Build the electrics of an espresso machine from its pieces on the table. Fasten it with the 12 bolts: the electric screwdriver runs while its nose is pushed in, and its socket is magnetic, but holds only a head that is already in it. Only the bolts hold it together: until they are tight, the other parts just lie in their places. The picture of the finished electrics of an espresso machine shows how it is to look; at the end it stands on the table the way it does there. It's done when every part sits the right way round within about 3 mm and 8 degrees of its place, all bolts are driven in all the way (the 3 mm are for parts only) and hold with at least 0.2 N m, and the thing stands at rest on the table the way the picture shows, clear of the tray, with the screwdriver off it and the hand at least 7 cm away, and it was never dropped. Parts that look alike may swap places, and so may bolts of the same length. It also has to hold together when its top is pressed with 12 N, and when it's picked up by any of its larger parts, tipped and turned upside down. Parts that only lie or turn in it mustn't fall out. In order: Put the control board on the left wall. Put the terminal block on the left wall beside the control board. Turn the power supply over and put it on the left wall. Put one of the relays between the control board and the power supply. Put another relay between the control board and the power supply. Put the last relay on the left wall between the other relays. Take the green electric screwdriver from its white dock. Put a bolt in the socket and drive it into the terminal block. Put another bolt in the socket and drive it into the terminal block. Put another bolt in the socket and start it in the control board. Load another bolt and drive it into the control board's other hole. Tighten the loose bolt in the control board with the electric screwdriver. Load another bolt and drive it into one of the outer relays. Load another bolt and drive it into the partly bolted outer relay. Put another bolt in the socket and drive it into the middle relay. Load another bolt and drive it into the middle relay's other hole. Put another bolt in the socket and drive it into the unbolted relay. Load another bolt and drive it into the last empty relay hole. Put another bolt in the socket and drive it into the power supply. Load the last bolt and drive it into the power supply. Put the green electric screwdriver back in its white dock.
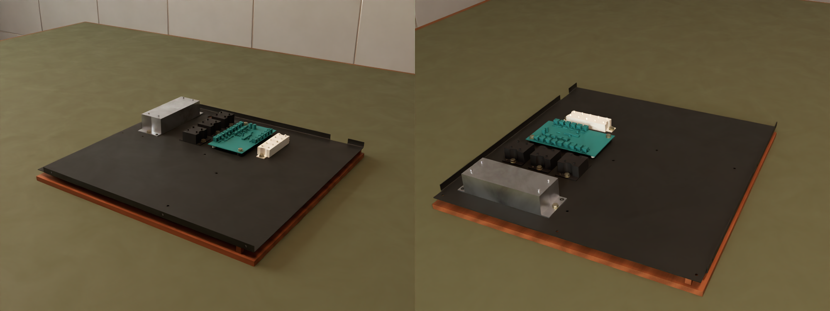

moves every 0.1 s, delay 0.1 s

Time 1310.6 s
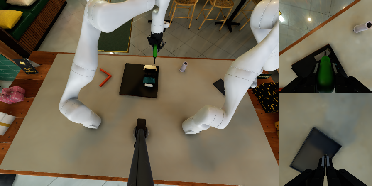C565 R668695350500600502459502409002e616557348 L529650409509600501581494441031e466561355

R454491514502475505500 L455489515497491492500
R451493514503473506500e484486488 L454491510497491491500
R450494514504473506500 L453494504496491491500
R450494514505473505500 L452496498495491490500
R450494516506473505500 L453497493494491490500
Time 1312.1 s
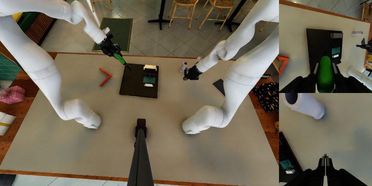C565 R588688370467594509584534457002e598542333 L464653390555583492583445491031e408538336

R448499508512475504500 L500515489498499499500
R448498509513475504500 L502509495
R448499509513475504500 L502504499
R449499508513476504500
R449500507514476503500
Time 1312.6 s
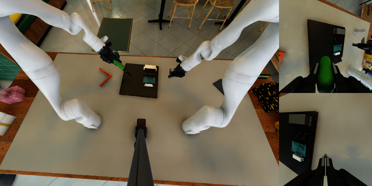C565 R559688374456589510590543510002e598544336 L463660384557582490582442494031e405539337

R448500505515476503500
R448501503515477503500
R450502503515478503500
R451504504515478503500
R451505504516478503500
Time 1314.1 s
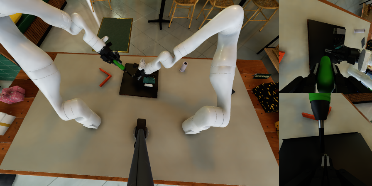C565 R491693379435575514523501597002e599577370 L464660384557582490582443494031e406539338

R500501500500500500500
hold
R500500500
hold
hold
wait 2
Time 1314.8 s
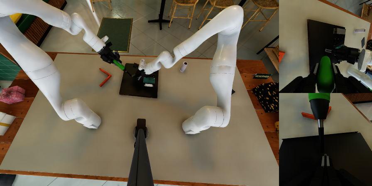C565 R492693379435575514523501597002e599578370 L464660384557582490582443494031e405539338

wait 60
R500500499
R499500498
R498499497
R497498496
R497496497
R497495499
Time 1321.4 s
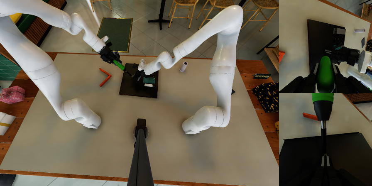C565 R491693378435575514523502597002e599578370 L464660384557582490582443494031e405539338

R497496500
R497497500
R498498501
R498498501501500500500e503504502
R499498499503503500500
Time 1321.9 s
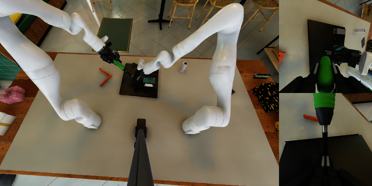C565 R490691378436575514523501597002e597575369 L463660384557582491582443494031e405539337

R499499498505507500500
R499499499506509499500
R499499499506509499500
R498500499506508499500
R498500499506508499500
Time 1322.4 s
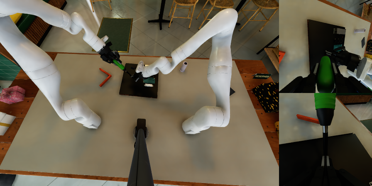C565 R489691377440574529535492593002e597583373 L463660384556582490582443494031e406539338

R499500500506509499500
R499500499506509499500
hold
hold
hold
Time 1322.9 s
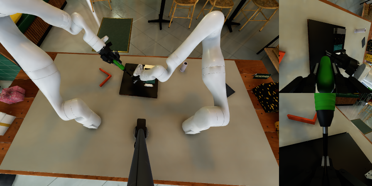C565 R489691377446572542546484587002e586586375 L463660384556582490582443494031e406539338

hold
R500500500
hold
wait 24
R499501500500500500514
R499501500500500500503
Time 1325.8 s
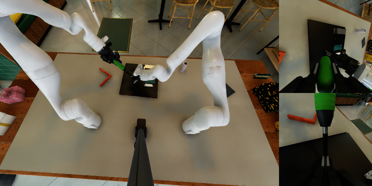C565 R489691377445572542546484587002e587586375 L463660384556582490582443494031e406539338

R500500500
R502498500
R503496499
R505494497499498500500 L498496501
R506492496498497500500 L495493501
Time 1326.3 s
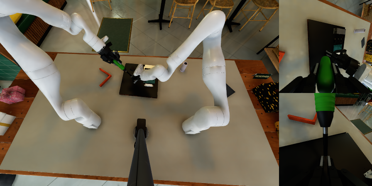C565 R489690376445572542546484587008e587585375 L464660384557582490582442494031e405539338

R507491497496495501500 L494491502
R508491498494492501500 L495492502
R508492500494492501500
R506493499494491501500
R506494499494491500500
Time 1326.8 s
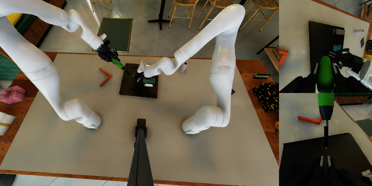C565 R493686374440575529535492593008e598577370 L461657385557582490582443494031e405538336

R507493500494492501500
R505493500495493502500
R506494501496494501500
R503495500497496501500
R501497500498497501500
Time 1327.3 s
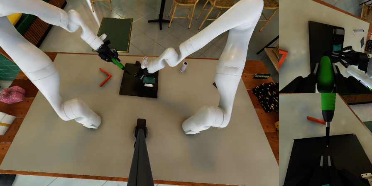C565 R496682374436575515523500597008e602566361 L461657385557582490582443494031e405539336

R501499500
hold
hold
hold
hold
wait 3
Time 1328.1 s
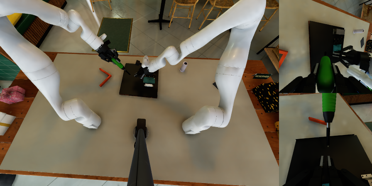C565 R496682374435575513521502598008e602564359 L461657385557582490582443494031e405539336

hold
hold
hold
hold
hold
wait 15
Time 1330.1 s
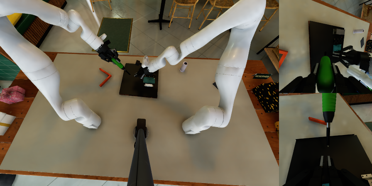C565 R496682374435575512521502598008e602564359 L461657385557582490582443494031e405539336

hold
hold
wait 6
R501500500500500499500 L500499500
R506500500 L504498502500500501500
R511499499499500497500 L509498505501500503500
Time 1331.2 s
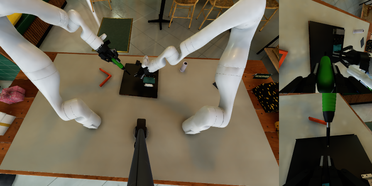C565 R497682374436576513521502598008e601563358 L461657385557582490582443494031e405539336

R522499499499500495500 L517498508502500506500
R528497498499500493500 L523498511502500508500
R536497499498500492500e472463459 L529497513503500510500
R537494499498500491500 L531497514503500511500
R542494501498500490500 L534497515503500511500
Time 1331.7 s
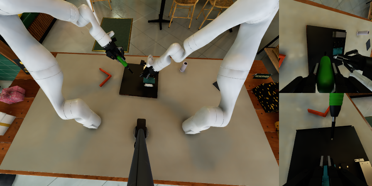C565 R509681373443582511521502598008e594550345 L471656389547588493588453493031e415538337

R545495499497500489500 L535497516503500511500
R549496500497500488500 L535497516503500512500
R551495499497500487500 L535497517504500512500
R553495499497500486500 L537497517504500512500
R553494499497500486500 L538498517504500513500
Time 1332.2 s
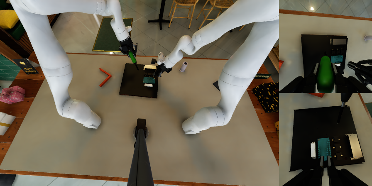C565 R534678373460591507522502598008e584538327 L490654398527596498596473491031e434541341

R553494499497500486500 L537498517503500513500
R553494498497499486500 L533499515503500512500
R554494498497499486500 L526501512503500509500
R553495498497500487500 L520502508502500506500
R549495498497500488500 L511503505501500503500
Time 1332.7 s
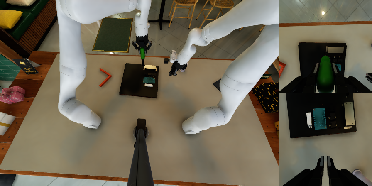C565 R563674371483598502522501598008e582535319 L508653405505600503599495490031e457550347

R542496499497500489500 L504503503
R530497500498500491500
R519499500499500494500 L500500500500500500500
hold
hold
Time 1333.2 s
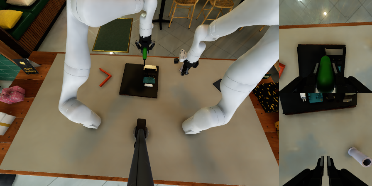C565 R583672370498600499522502597008e582534318 L511655407502600504599498490031e461553349

R500501500
hold
R500500500
hold
hold
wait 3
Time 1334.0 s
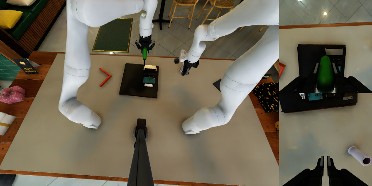C565 R583672371499600499522502597008e582534318 L511655407502600504599498490031e461553349

hold
hold
hold
hold
hold
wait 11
